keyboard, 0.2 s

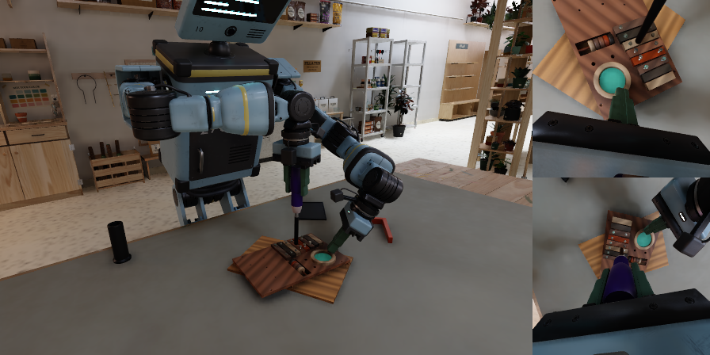R 69 269 715, 1 100 3, 81 0 -59, 34. L 162 429 693, -53 84 6, 12 1 99, 0. Base. Camera 472, -1 31 95, 100 3 0

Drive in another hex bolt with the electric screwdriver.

R> x14
